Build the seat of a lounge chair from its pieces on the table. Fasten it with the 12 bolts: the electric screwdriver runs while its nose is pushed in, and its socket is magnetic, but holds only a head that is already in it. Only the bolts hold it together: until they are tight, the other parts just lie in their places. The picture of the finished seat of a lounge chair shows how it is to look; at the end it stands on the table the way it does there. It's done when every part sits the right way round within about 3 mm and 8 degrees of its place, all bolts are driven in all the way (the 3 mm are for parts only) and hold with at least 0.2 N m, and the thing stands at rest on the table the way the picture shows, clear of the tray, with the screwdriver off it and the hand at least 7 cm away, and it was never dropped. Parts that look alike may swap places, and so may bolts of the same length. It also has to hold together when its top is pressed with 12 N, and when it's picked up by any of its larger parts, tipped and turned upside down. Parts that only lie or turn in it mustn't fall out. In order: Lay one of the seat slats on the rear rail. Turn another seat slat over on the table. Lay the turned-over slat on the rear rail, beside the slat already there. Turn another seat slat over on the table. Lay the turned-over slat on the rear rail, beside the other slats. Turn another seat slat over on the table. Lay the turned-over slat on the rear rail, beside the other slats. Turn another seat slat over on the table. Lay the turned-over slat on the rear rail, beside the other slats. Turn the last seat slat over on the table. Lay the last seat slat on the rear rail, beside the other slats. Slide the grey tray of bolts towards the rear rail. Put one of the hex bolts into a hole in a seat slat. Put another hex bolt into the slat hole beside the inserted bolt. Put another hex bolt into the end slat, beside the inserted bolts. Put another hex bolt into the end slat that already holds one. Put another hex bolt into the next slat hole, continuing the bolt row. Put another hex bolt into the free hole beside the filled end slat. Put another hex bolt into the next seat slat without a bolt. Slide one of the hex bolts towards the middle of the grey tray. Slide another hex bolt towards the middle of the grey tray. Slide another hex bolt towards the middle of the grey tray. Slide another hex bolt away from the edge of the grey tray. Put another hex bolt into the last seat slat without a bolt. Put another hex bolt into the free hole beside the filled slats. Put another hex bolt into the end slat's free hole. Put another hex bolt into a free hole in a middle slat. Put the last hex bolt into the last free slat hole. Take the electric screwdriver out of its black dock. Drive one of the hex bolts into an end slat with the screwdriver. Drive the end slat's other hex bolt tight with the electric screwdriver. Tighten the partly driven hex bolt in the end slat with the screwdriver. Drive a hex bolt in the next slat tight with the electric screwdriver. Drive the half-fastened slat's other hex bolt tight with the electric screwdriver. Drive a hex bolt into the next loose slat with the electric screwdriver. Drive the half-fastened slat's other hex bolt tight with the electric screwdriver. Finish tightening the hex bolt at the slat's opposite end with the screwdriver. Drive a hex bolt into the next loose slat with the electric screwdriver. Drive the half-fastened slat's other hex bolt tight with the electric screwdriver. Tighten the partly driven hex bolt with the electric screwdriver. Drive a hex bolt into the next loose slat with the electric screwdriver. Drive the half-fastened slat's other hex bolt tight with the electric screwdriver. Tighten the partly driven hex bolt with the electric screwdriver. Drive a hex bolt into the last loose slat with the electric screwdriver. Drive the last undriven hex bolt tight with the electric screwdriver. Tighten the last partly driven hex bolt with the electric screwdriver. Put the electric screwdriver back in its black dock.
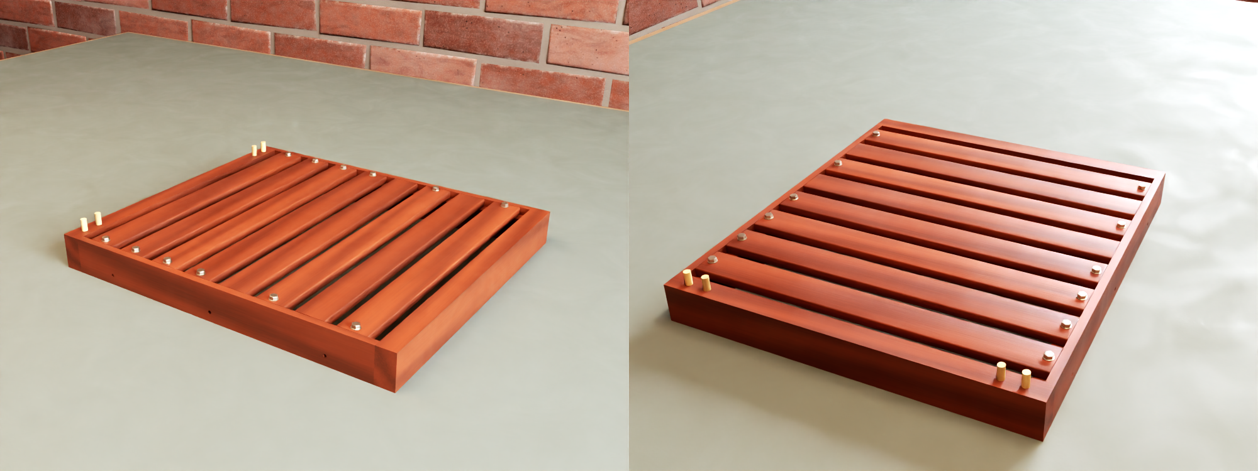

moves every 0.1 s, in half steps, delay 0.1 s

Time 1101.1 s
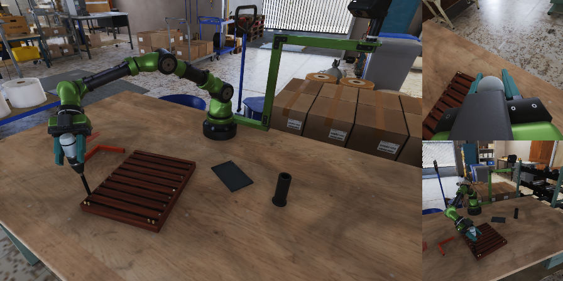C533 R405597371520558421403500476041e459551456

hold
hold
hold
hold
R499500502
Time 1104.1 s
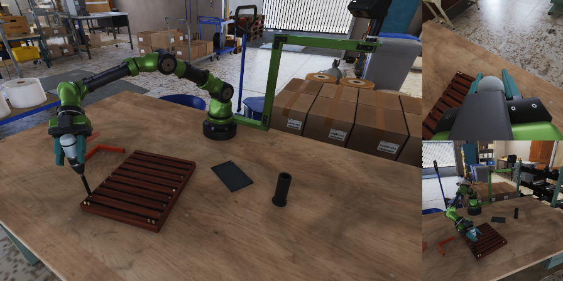C533 R405597371520558421403501476041e459551456

hold
hold
R500500500
hold
R501500498
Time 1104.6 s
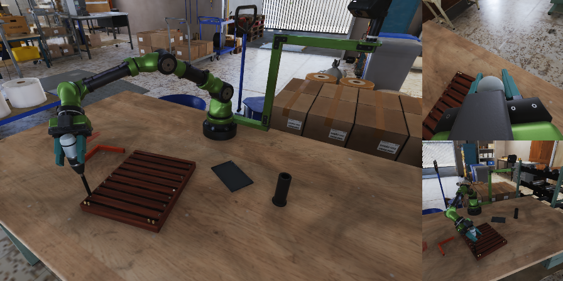C533 R405597371520558421403501476041e459551456

R503500499
R504500497
R501502498
R501502498500498500500
R500504500
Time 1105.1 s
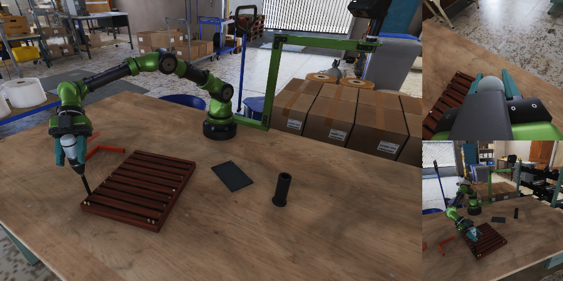C533 R405597370520559421403500476041e459550456

R502506501
R503508499
hold
R503508499
R503510499
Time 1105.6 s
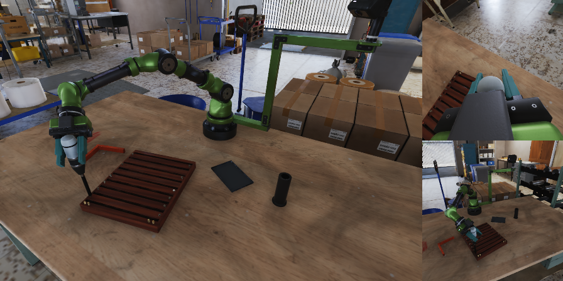C533 R406598370520559421403500475041e459551456

hold
hold
hold
hold
hold
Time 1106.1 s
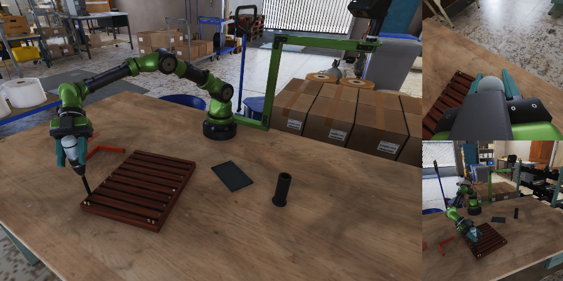C533 R406598370520559421403500475041e459550456

R500508500
hold
R498508499
hold
hold
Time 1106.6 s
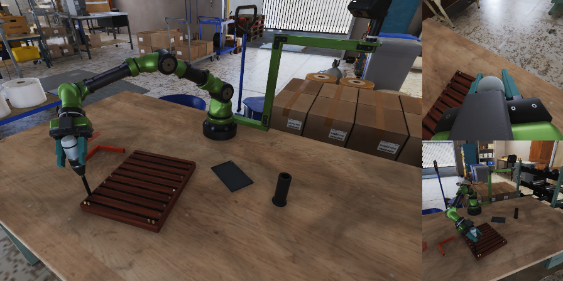C533 R406598370520559421403500475041e459551456

hold
R500506500
hold
hold
hold
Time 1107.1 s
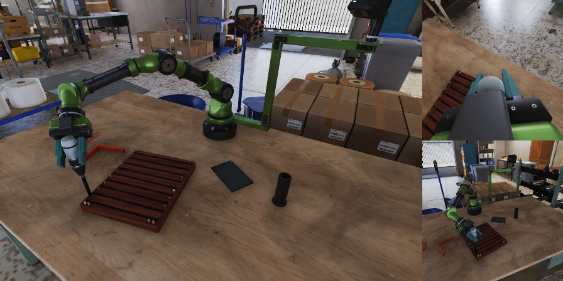C533 R405598370520558421403500475041e459551456

hold
R500504500
hold
R500502500
R500500500
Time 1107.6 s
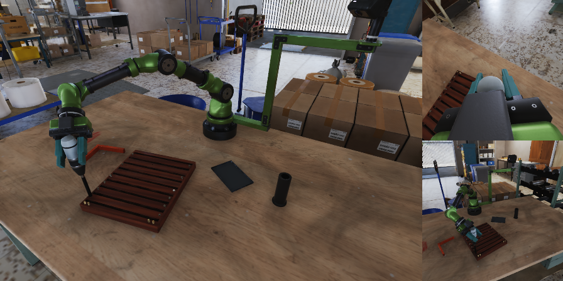C533 R405598370520558421403500475041e459551456

R500498500
R500498500
R499498502
R499496502
hold
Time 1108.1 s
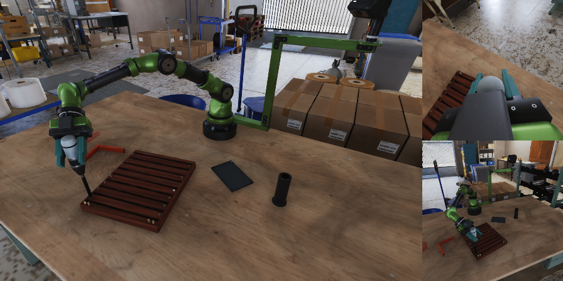C533 R405598370520558421403500475041e459551456

hold
hold
hold
hold
hold
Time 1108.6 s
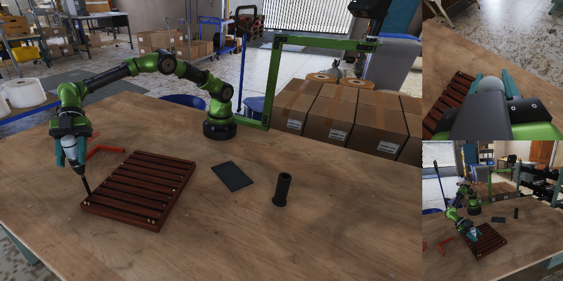C533 R405598371520558421403500475041e459551456

hold
hold
hold
hold
R500498500
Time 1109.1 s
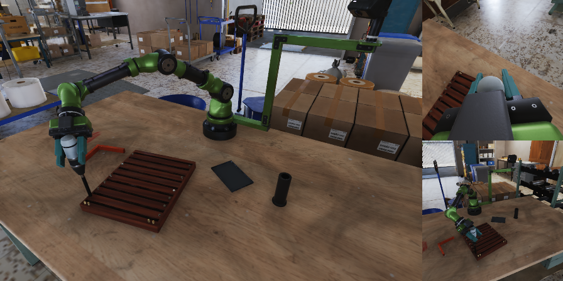C533 R405598371520558421403500475041e459551456

hold
R500500500
R500504500
R500506500
R500508500
